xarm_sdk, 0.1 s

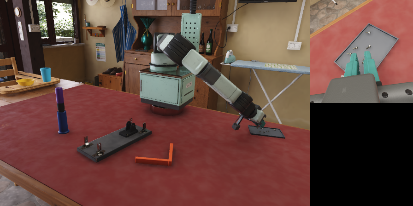R 29 510 812, -71 35 -61, 45 89 -1, 14. Camera 1125 572 1240, -82 -47 -33, -51 86 2
arm.set_servo_cartesian([29.1, 510.4, 811.8, -179.3, -52.1, 152.6])
arm.set_gripper_position(123)

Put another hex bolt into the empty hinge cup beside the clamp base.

arm.set_servo_cartesian([25.3, 512.0, 796.8, -179.3, -52.1, 152.6])
